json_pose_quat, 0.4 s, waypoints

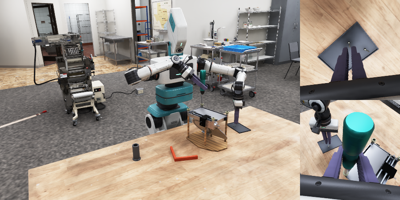R 413 -2 321, 55 54 -64, 71 -71 0, 31. L 469 234 43, 1 0 -100, -76 64 0, 8. Base. Camera 1533 -942 768, -85 41 -34, 45 89 -5
{"right": {"position": [0.413, -0.002, 0.321], "rotation": [0.162, -0.836, -0.346, -0.393], "gripper": 0.031}, "left": {"position": [0.469, 0.234, 0.043], "rotation": [0.003, -0.421, 0.907, 0.000], "gripper": 0.008}, "base": [0.000, 0.000, 0.000]}

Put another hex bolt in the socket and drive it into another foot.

{"right": {"position": [0.413, -0.001, 0.316], "rotation": [0.162, -0.836, -0.346, -0.395], "gripper": 0.000}, "left": {"gripper": 0.009}}
